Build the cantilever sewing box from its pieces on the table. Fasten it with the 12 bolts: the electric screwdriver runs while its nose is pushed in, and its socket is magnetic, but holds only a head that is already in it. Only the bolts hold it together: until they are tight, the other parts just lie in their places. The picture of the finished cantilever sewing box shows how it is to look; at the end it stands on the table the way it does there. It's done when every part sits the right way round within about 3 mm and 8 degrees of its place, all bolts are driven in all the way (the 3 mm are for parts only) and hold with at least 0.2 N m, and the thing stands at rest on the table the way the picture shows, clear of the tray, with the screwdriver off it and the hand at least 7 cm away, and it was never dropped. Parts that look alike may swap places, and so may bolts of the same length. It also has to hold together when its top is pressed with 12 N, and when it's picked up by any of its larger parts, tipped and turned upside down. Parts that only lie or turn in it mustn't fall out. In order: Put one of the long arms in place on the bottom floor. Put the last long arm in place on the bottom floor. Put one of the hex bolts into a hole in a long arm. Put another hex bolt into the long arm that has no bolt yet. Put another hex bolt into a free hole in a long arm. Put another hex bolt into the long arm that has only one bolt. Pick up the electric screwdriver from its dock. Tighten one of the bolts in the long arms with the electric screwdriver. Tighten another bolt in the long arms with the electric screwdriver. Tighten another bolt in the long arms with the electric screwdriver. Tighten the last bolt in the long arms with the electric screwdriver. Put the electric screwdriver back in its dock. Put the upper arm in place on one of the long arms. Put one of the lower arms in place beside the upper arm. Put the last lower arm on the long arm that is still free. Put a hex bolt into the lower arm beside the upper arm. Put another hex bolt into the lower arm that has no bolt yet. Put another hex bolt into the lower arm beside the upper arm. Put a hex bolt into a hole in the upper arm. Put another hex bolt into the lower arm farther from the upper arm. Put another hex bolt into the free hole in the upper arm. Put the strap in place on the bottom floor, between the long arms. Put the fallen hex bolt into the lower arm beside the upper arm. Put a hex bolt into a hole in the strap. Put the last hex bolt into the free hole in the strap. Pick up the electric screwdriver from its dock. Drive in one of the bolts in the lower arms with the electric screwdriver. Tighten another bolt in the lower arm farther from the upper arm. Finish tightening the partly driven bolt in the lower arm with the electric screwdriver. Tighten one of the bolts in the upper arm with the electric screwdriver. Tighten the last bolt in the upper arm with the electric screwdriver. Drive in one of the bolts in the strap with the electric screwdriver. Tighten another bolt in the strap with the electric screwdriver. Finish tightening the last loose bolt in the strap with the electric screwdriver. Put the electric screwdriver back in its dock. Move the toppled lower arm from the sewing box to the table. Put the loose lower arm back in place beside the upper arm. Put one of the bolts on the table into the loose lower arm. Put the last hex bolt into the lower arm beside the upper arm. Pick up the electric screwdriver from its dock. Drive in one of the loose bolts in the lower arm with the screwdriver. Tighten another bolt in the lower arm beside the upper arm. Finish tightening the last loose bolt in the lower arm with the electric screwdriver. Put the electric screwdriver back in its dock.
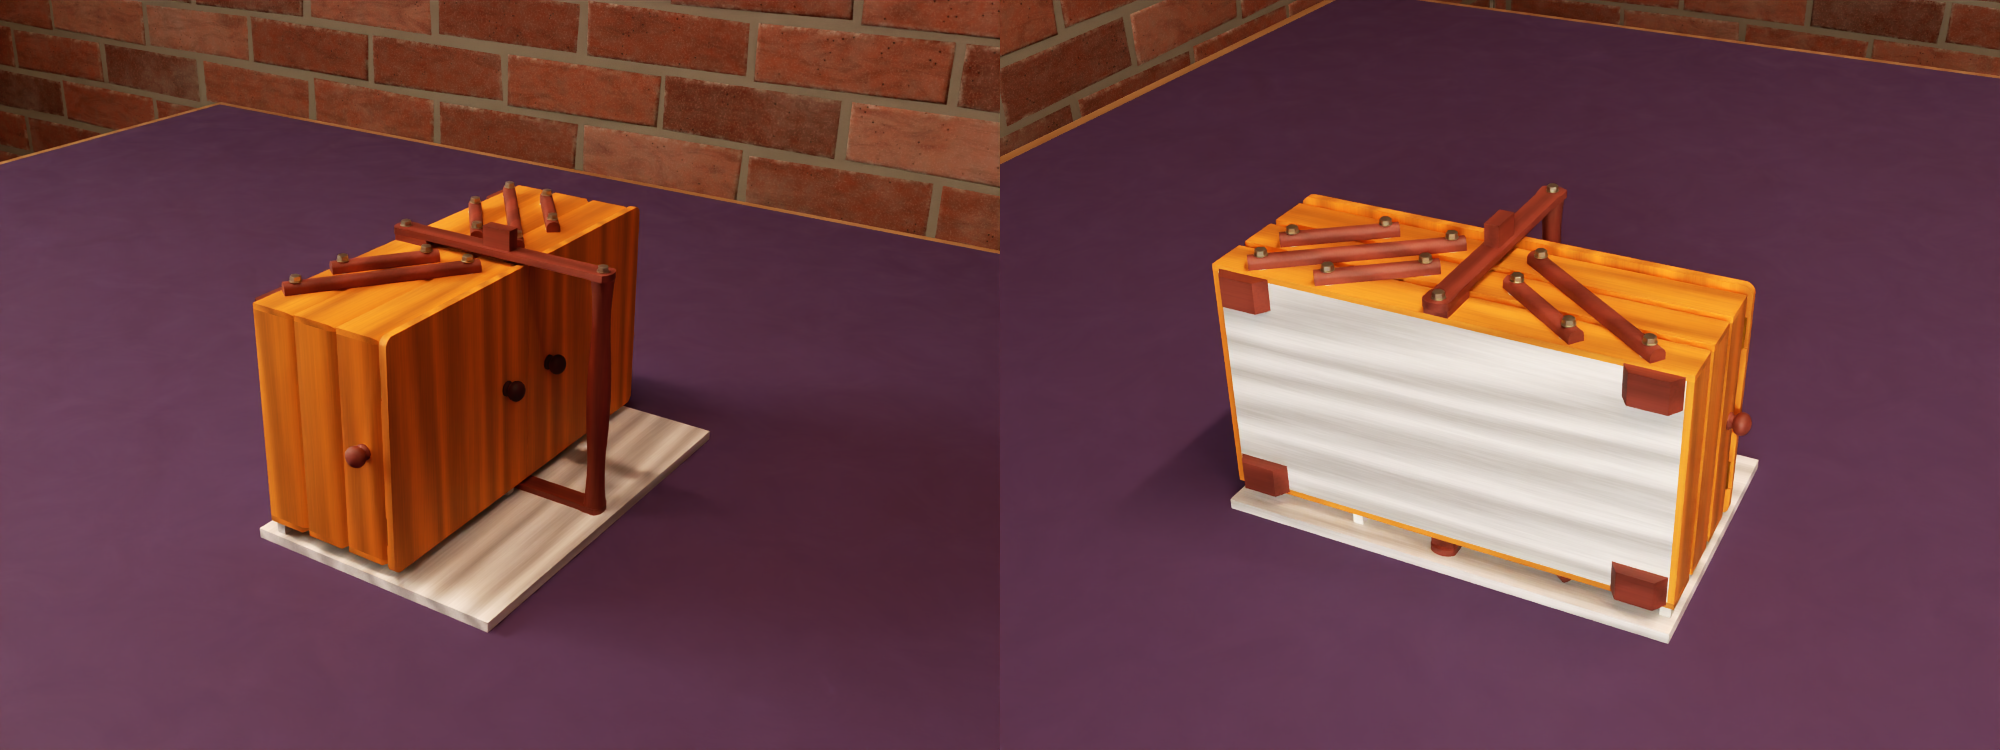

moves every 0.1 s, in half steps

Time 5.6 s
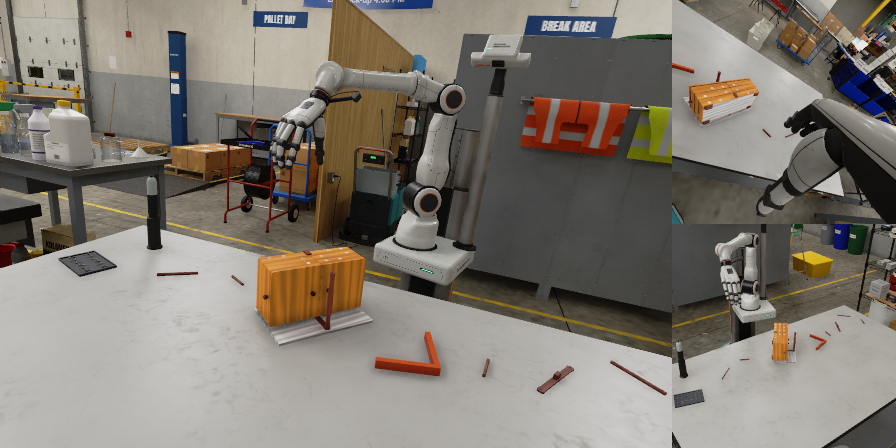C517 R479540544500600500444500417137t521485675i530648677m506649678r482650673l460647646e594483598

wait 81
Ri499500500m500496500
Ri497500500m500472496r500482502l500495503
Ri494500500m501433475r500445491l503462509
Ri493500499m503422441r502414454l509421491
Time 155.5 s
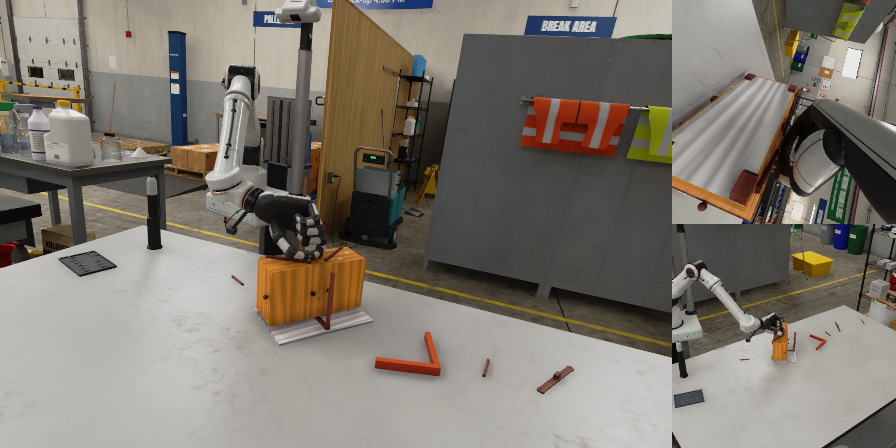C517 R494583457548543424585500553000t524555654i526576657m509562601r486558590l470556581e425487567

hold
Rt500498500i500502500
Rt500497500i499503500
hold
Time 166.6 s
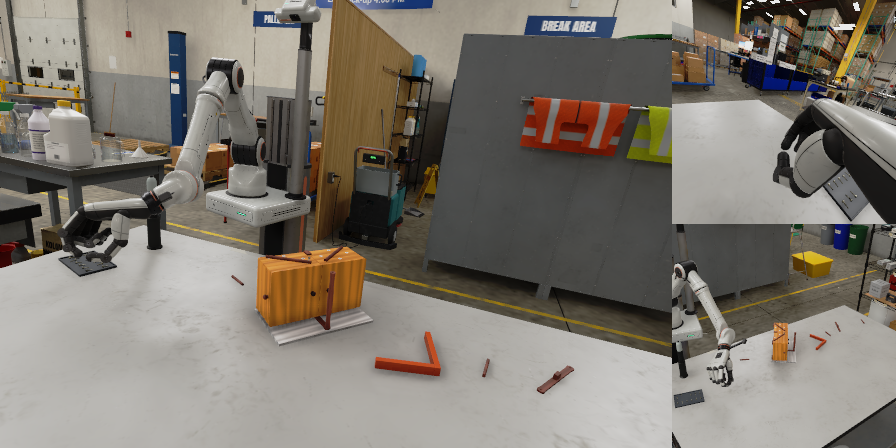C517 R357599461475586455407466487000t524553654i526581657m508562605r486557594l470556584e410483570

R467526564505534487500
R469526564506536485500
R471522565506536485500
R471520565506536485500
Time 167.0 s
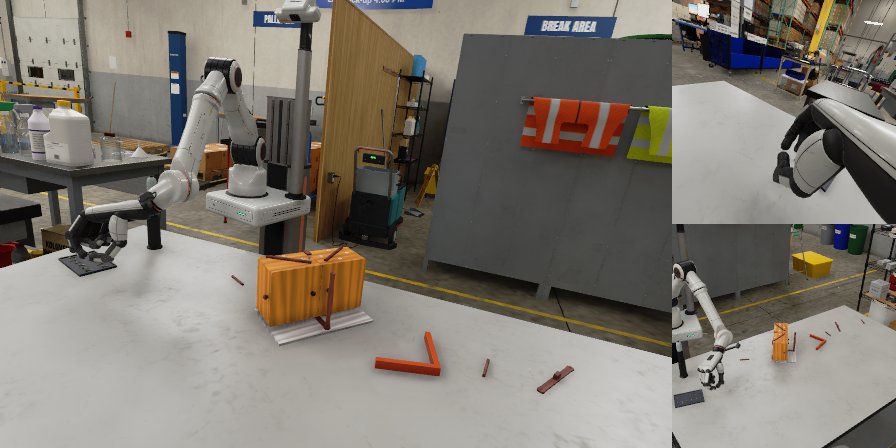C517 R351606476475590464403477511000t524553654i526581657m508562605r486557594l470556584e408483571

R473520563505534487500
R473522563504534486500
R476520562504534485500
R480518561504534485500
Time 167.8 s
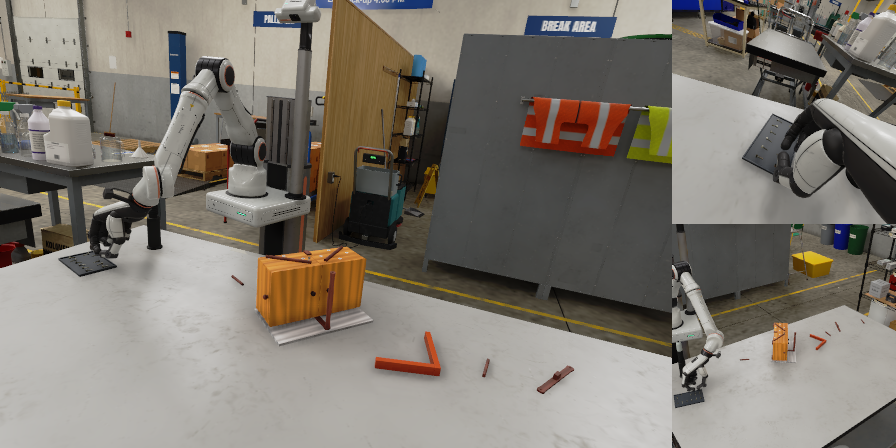C517 R343615502481596478417496555000t524553654i526581657m508562605r486557594l470556584e402483572

R488516545501526488500
R490516532502520492500
R493510519501512496500
hold
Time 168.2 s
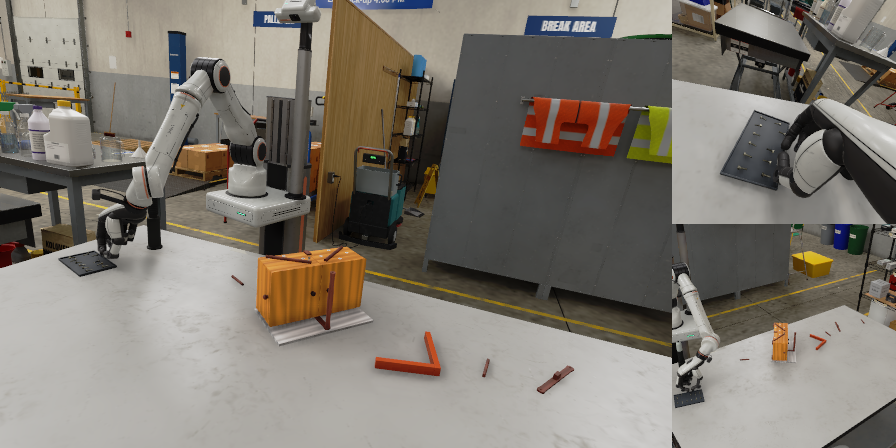C517 R341619511484597481428502570000t524553654i526581657m508562605r486557594l470556584e399484572

hold
hold
hold
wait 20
R496498499499500498500
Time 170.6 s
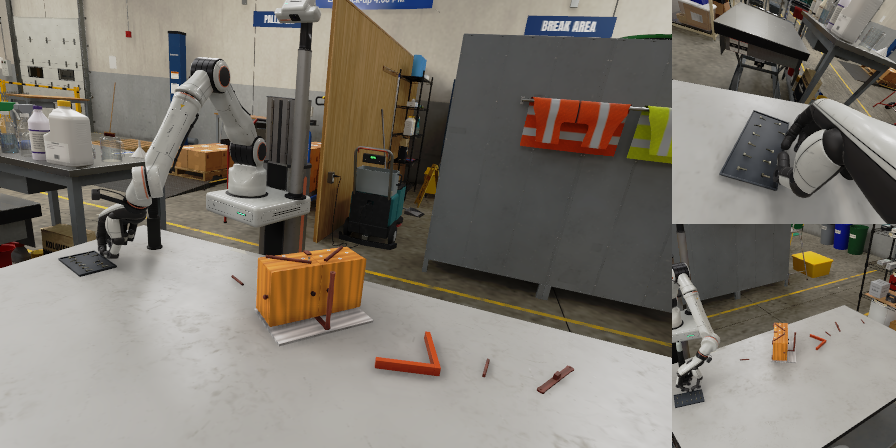C517 R341619511485597482428502570000t524553654i526581657m508562605r486557594l470556584e399484572

R488500491493498494500
R481502485490498491500
R483508487490500489500
R487510493492500492500
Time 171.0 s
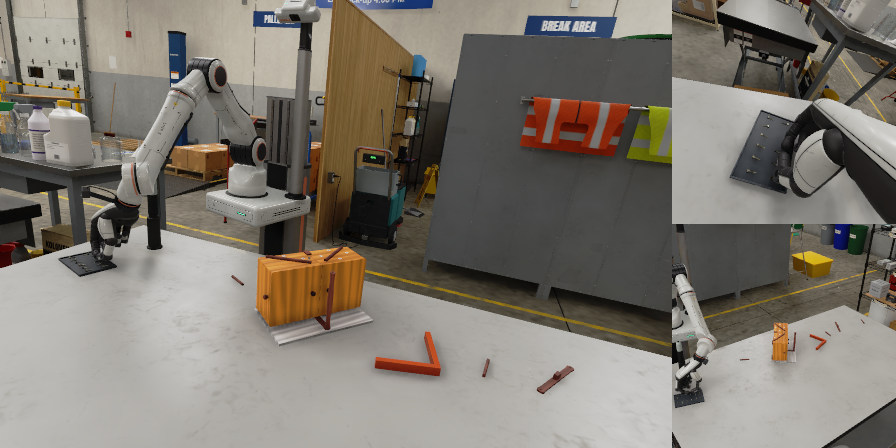C517 R338621508491597476428511569000t524553654i526581657m508562605r486557594l470556584e396484573

R492510498
R498506501
hold
hold
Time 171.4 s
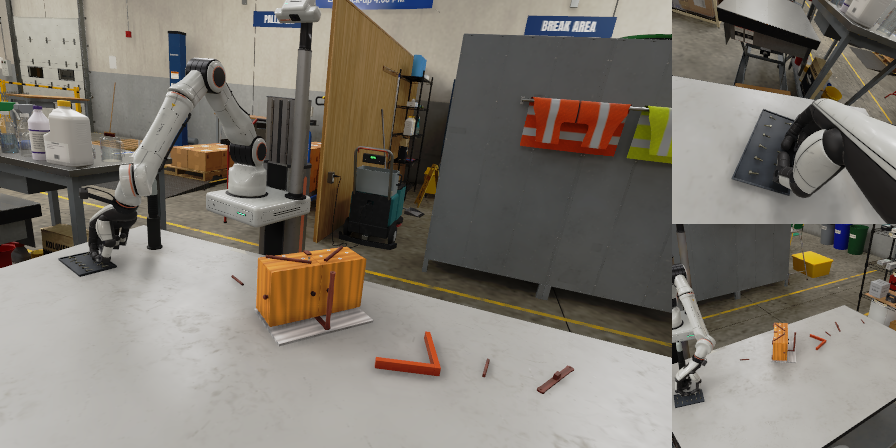C517 R337622507492596474428512569000t524553654i526580657m508562605r486557594l470556584e395484573

hold
hold
Ri499500500
Rt500505500i500495500
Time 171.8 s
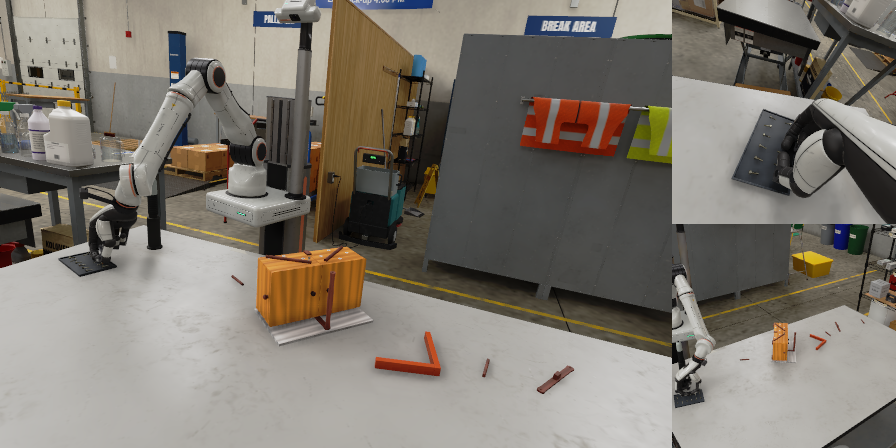C517 R337622507492596474428512569000t524553654i526580656m508562605r486557594l470556584e395485573

hold
hold
Rt500499500i500499500
Rt500500499i500499499m500500498r500500498l500500499
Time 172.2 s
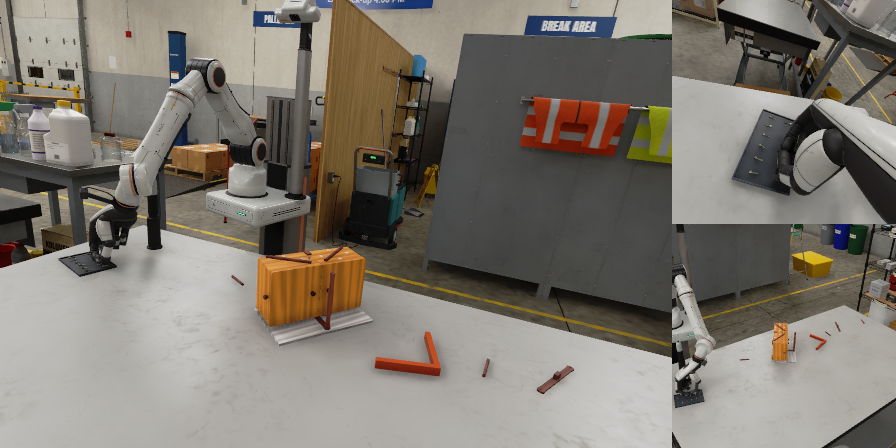C517 R337622507492596475428512569000t524556655i526578657m509562605r486557594l470556584e395484573

Rt500501499i500498499m500500497r500500497l500500498
R501498502m500500497r500501497l500500497
R501492502m500500498
R500488500r500501498
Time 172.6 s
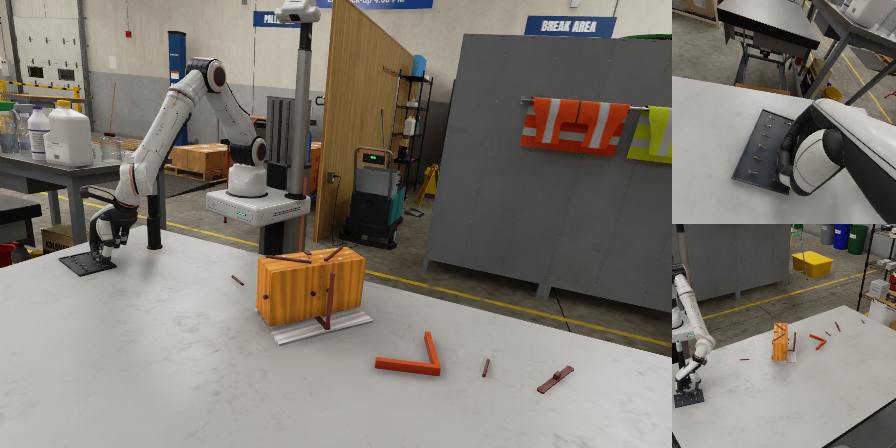C517 R337621507492596474428512569000t524556655i526577657m509562602r486558590l469556581e395484573

R500486500m500500499
R499486502
R499488502m500500499
R499490502
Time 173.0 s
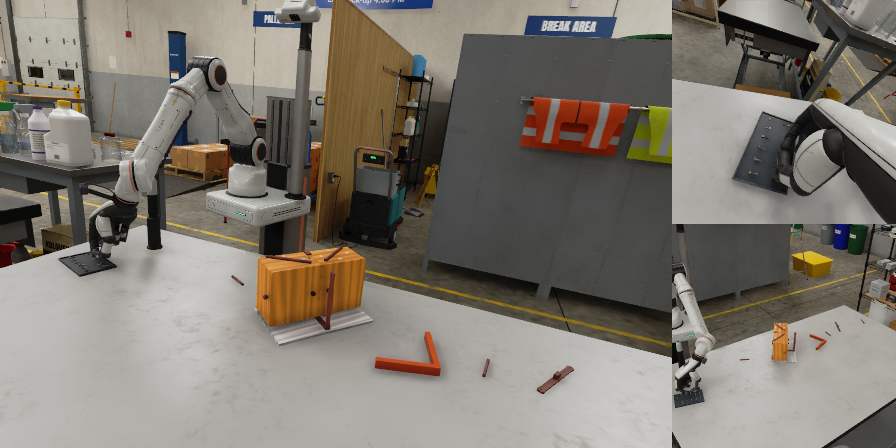C517 R337619507492596474428512569000t524556655i526577657m509562601r486558589l469556581e395483574

hold
R499496502
hold
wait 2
R501498502503500503500
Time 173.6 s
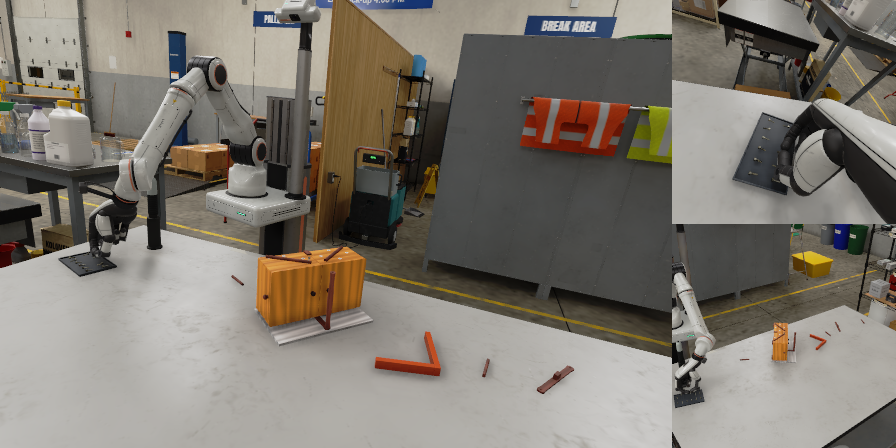C517 R337619507492596474428512569000t524556655i526577657m509562601r486558589l469556581e395483574

R504498501512504511500
R504502499513504514500
R502508499508502508500
R499508502
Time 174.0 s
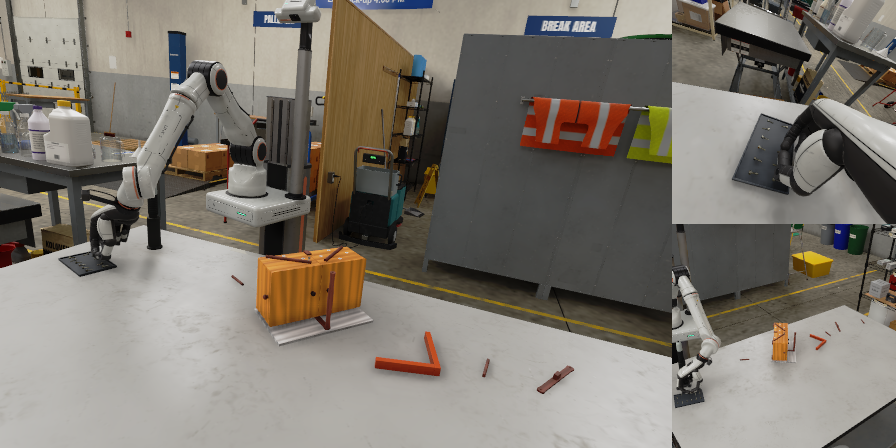C517 R337620507484597482429502570000t524556655i526577657m509562601r486558589l469556581e397486570

hold
hold
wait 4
R499502502
R499506502
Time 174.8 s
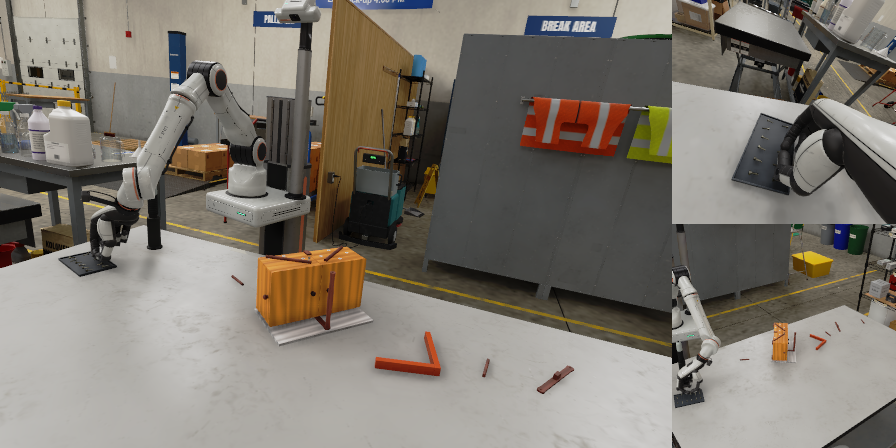C517 R337620507484597482429502570000t524556655i526577657m509562601r486558589l469556581e397487570

R499508502
R500506500
hold
hold
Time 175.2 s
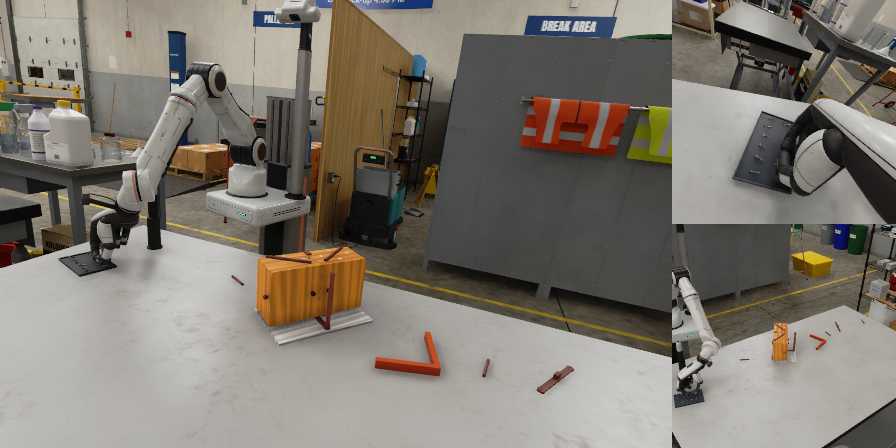C517 R337622507484597482429502571000t524556655i526577657m509562601r486558589l469556581e397488569

hold
hold
hold
Rt500501500i500499500
Rt499500500i500499500
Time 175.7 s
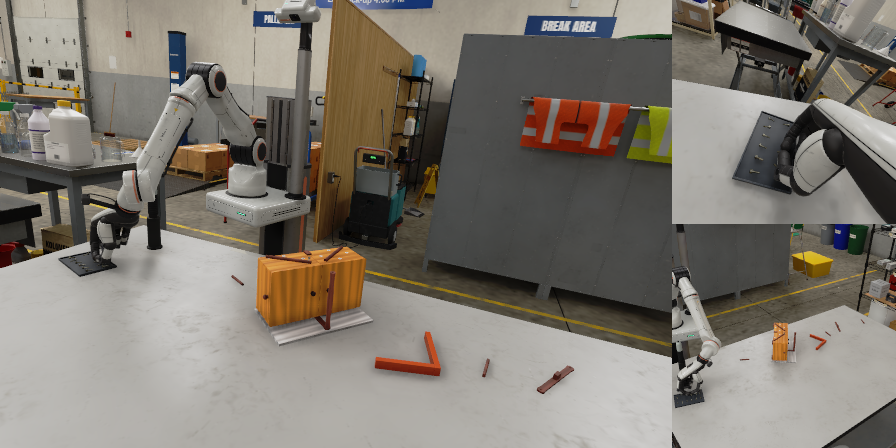C517 R337622507484597482429502570000t524556655i526577657m509562601r486558589l469556581e397488569

Rt500499500i500501500
Rt500498500i500502500
Rt501497500i500503500
Ri499503500m500500502r500500502l500500501
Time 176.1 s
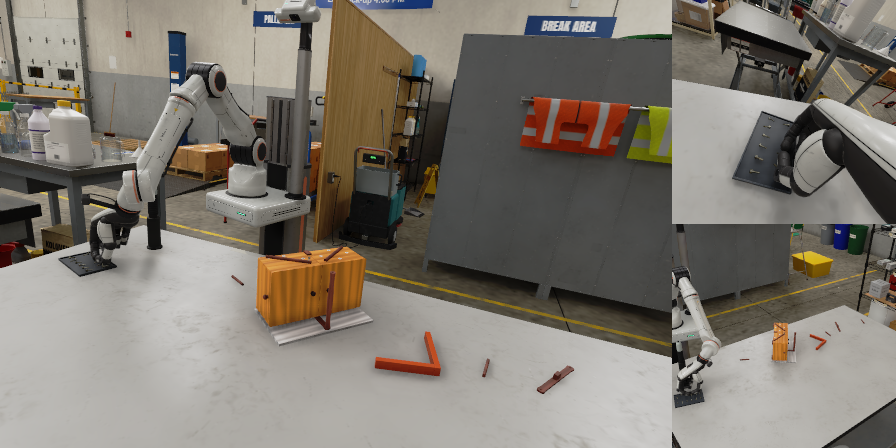C517 R337622507484597482429502570000t524554655i526579657m509562601r486558589l469556581e397488569

Rm500500503r500500503l500500502
Rm500500503
R499496502m500500503r500499502l501500502
R499492502r500499502
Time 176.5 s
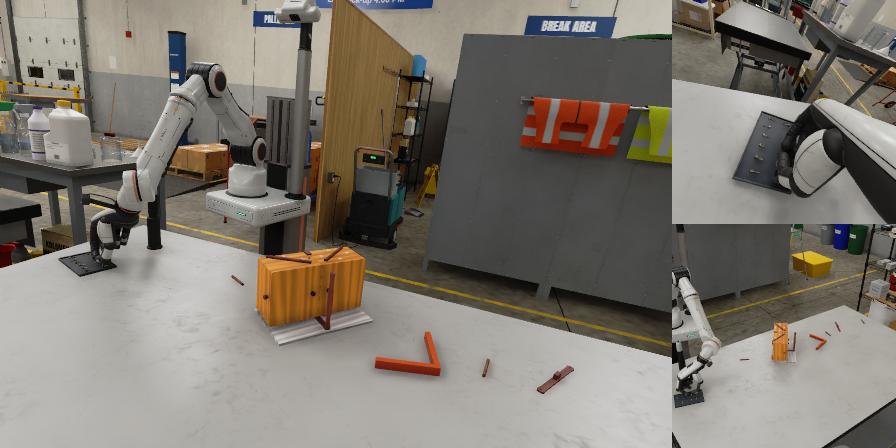C517 R337622507484597482429502570000t524553655i526581657m509562604r486558592l469556583e397488569

R504488507
R509486513l500500501
R513486514
R516492517
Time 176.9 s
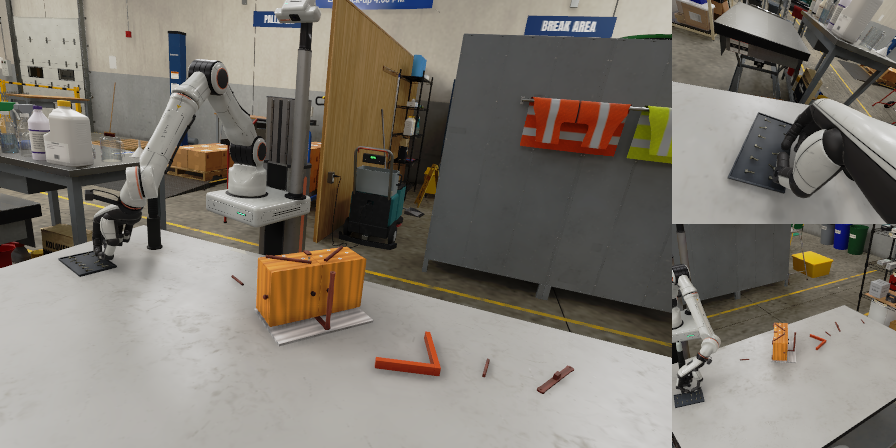C517 R339619509484597482429502570000t524552655i526581657m509562605r486557594l470556584e398485571

R513496514
R506498508
hold
hold
hold
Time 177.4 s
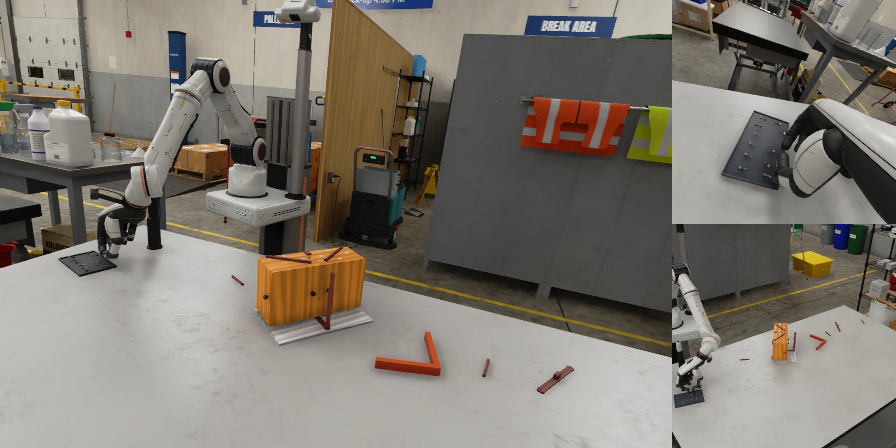C517 R341619511484597482429502570000t524552655i526581657m509562605r486557594l470556585e399484572

hold
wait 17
R498498501500498500500
R492498498497488497500
R487500493494476492500
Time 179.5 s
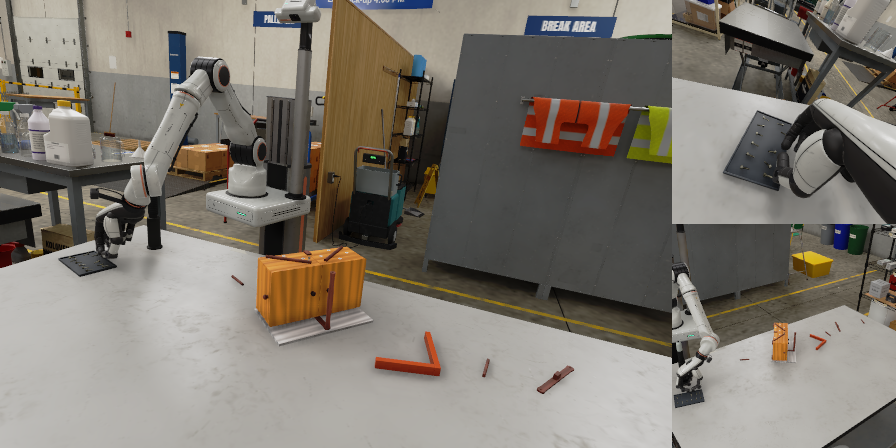C517 R340619510487597480425504566000t524552655i526581657m509562605r486557594l470556585e398483573

R485502494492470490500
R485502494492470492500
R488506497493476494500
R492508498495484495500
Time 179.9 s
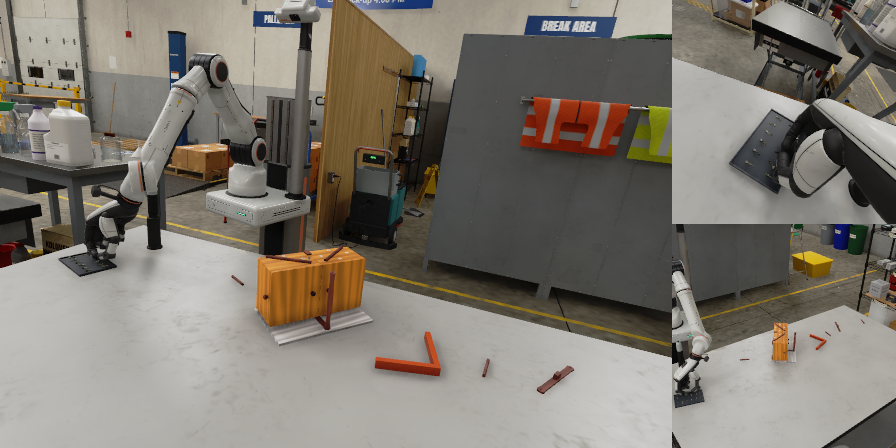C517 R338620508497597474414511551000t524552655i526581657m509562605r486557594l470556585e396480577

R496510499497492497500
R499508502
hold
R501500502
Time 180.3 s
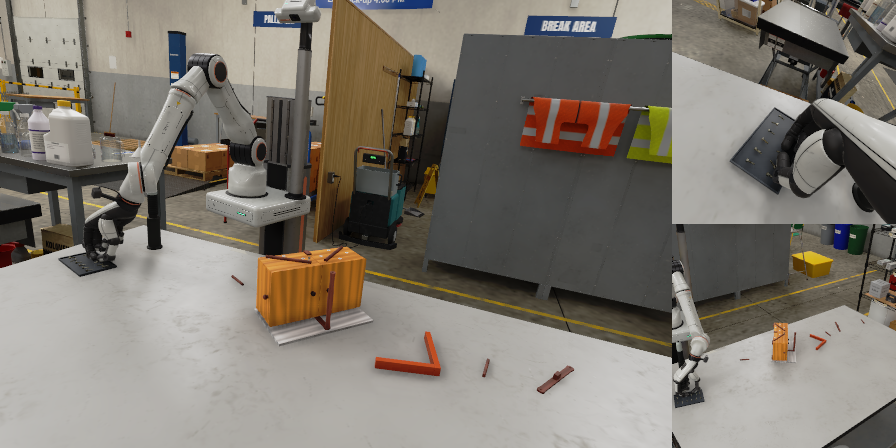C517 R337622507499596473413512547000t524552655i526581657m509562605r486557594l470556585e395480577

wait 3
Rt500503500i500497500
Rt500505500i501495500
Rt500505500
Rt500504500i501495500
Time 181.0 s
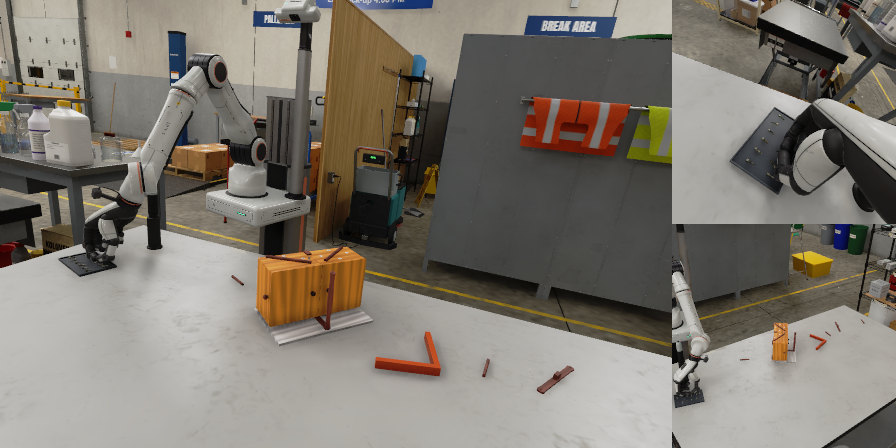C517 R337622507499596473413512547000t524556655i526577657m509562605r486557594l470556585e395481577

R499498502t500500499i500499499l500500499
R499494502m500500498r499500498l501500498
R499490502m500500497r499501497l501500497
R499486502m500500497r500501497
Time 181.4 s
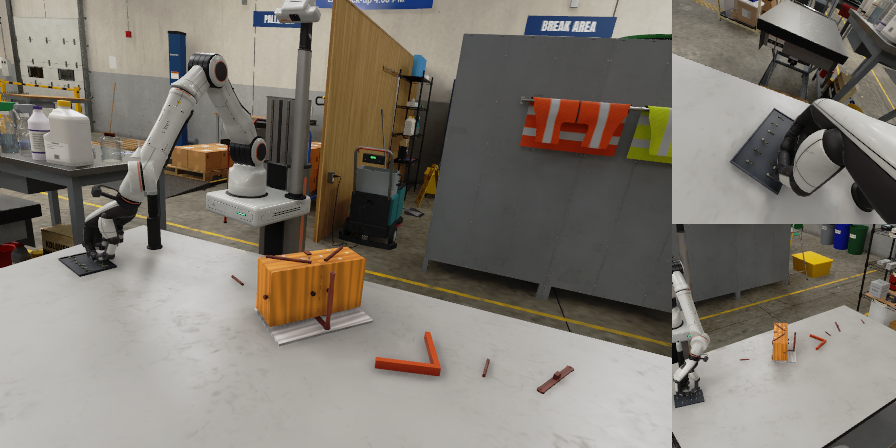C517 R337621507499596473413512547000t524555654i526577656m509562603r486557592l470556582e395480578

R499486502m500500498r500501498
R499488502m500500498r500500498l500500499
R499488502
hold
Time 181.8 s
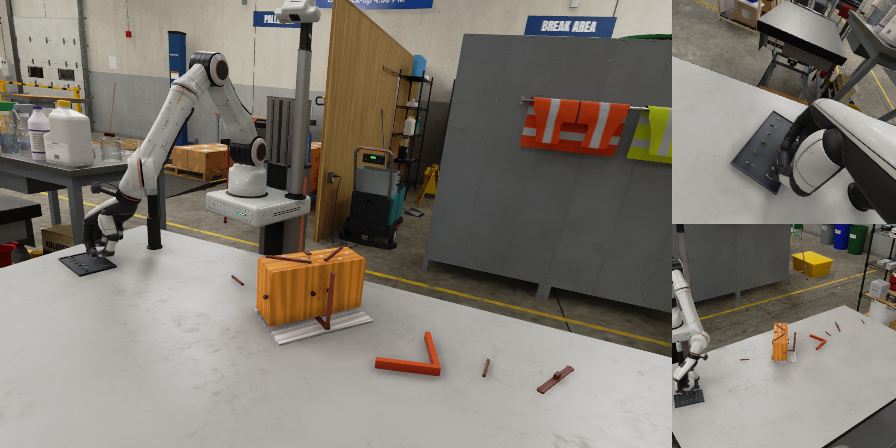C517 R337619507499596473413512547000t524555654i526577656m509562601r486557590l470556581e395479579

hold
hold
hold
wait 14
R504494501500498500500
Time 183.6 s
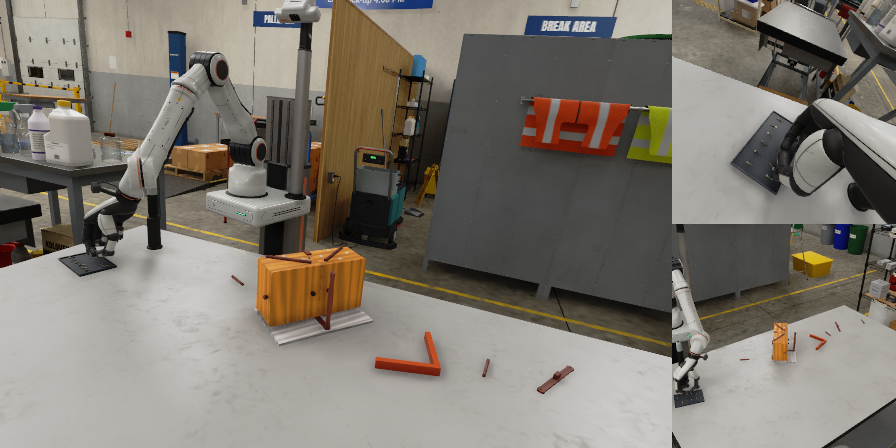C517 R337619507499596473413512547000t524555654i526577656m509562601r486557590l470556581e395479579

R515486498499494502500
R529476493499492502500
R542472490501488504500
R552470489501482504500
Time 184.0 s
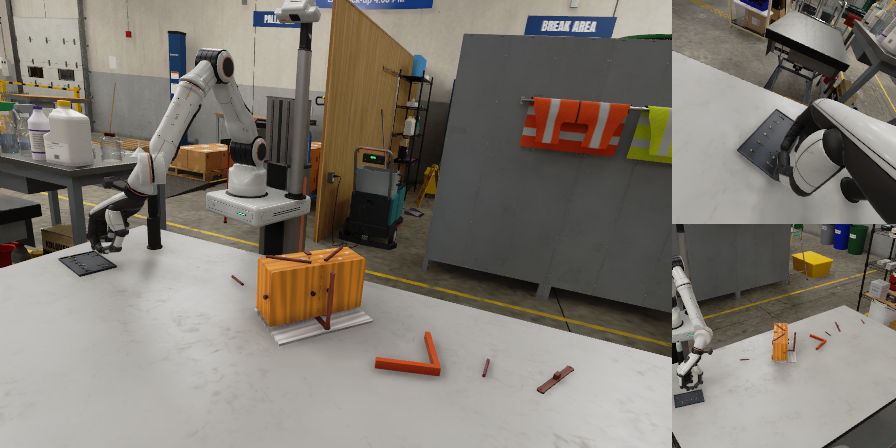C517 R344614505499596473409510540000t524555654i526577656m509562601r486557590l470556581e399476581

R565468488500474506500
R572462486502470509500
R574462484502468509500
R572464484501466511500
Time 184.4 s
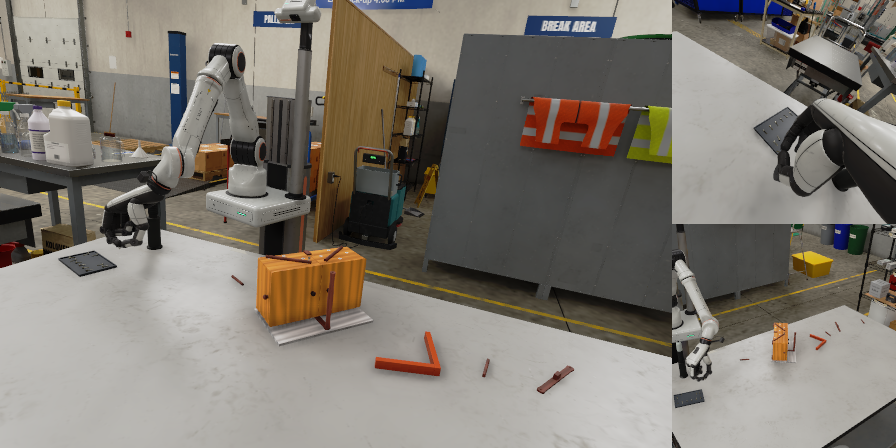C517 R360606502498597475402503518000t524555654i526577656m509562601r486557590l470556581e407471587

R568470486501466511500
R565472488499464510500
R561474489499464510500
R556474490499466510500
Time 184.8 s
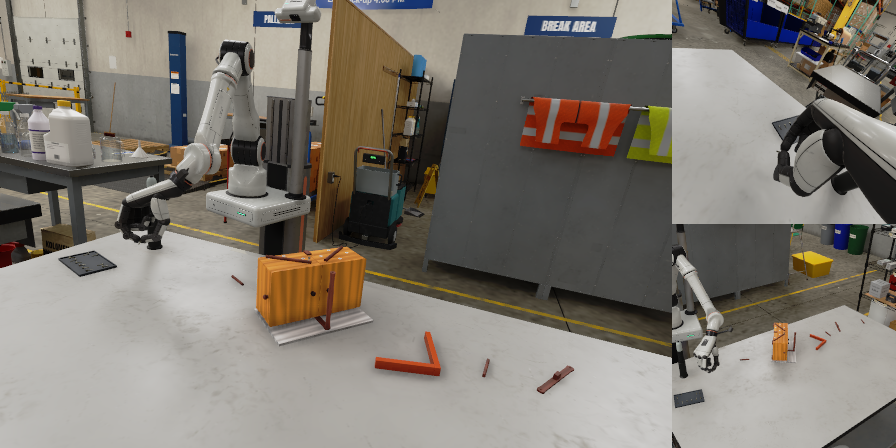C517 R374600498496597475401493491000t524555654i526577656m509562601r486557590l470556581e413467593

R552476489499466510500
R548476490499466510500
R548476492499466512500
R547478494499466512500
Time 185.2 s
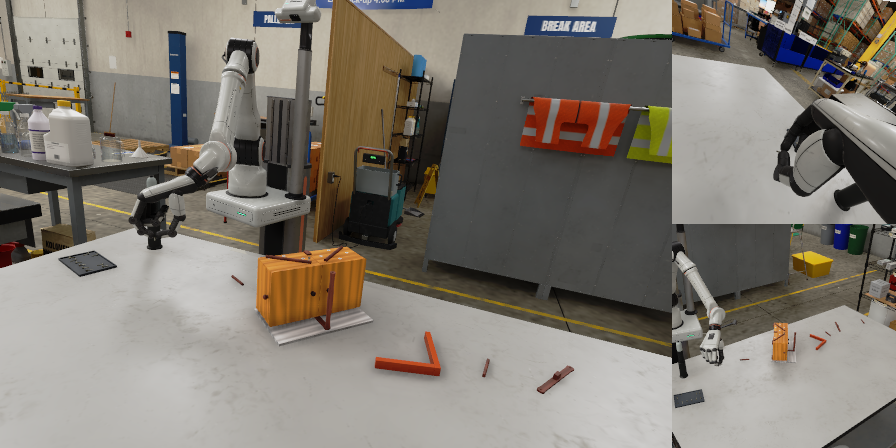C517 R385595496493596473408484466000t524555654i526577656m509562601r486557590l470556581e417465598

R545480493499466512500
R546478491499466512500
R546478491499468512500
R546480491499466512500
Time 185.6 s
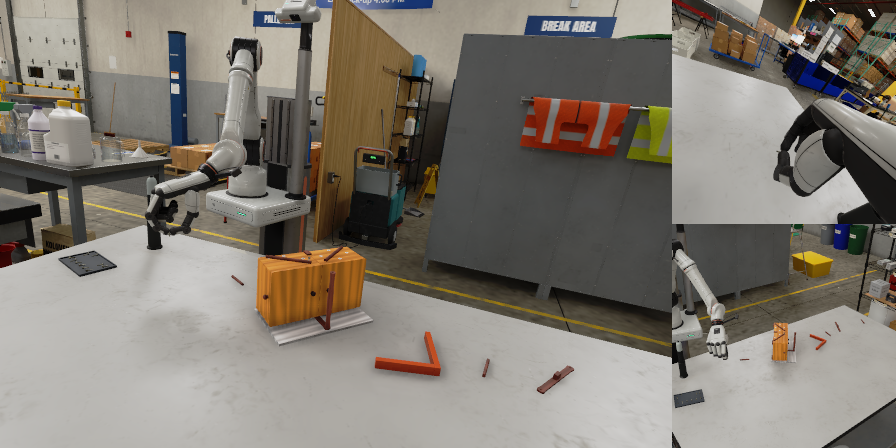C517 R394591493490595472420475446000t524555654i526577656m509562601r486557590l470556581e419463603

R545484493499466512500
R547484494497466512500
R547486494497466512500
R545484493497466512500
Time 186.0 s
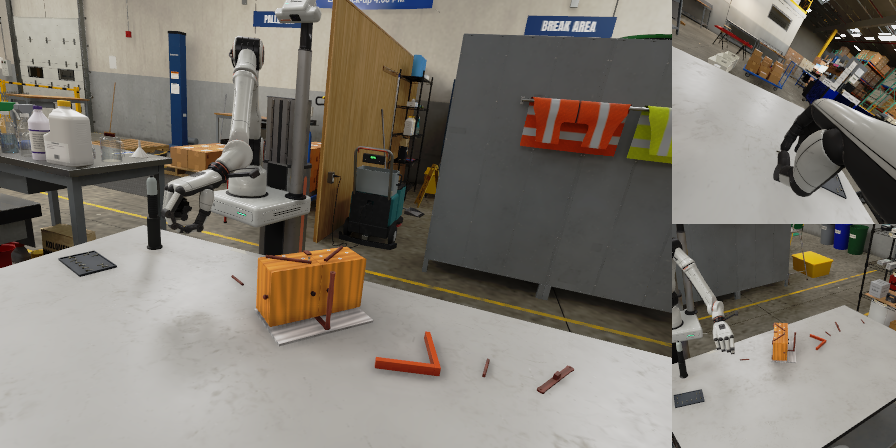C517 R406587491488594468442467426000t524555654i526577656m509562601r486557590l470556581e420462607

R545484493499468512500
R545484493498468514500
R547486494496466514500
R547486496497466512500
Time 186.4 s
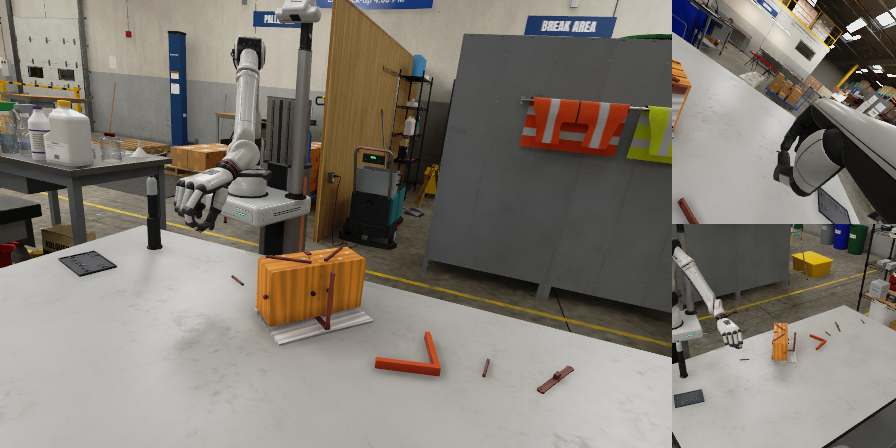C517 R417584489485592463467460414000t524555654i526577656m509562601r486557590l470556581e420461609

R545486495497466512500
R545486495496466514500
R547488494496468514500
R547488494496468514500
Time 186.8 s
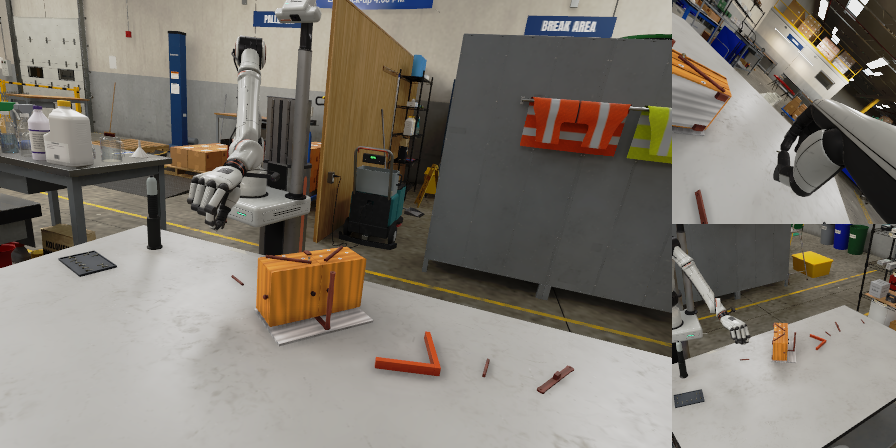C517 R428581487484589458494457410000t524555654i526577656m509562601r486557590l470556581e421461611

R547488494495466513500
R547486496495466513500
R547486494495466513500
R547488494495468513500
